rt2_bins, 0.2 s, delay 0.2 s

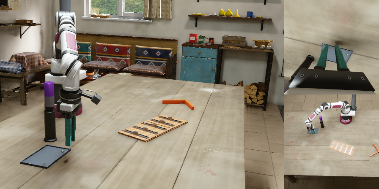R 258 -420 820, -7 9 -99, 12 -99 -10, 23. Camera 752 -1339 1242, -26 93 -25, 96 28 4

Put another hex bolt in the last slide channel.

0 117 108 124 123 134 59 182
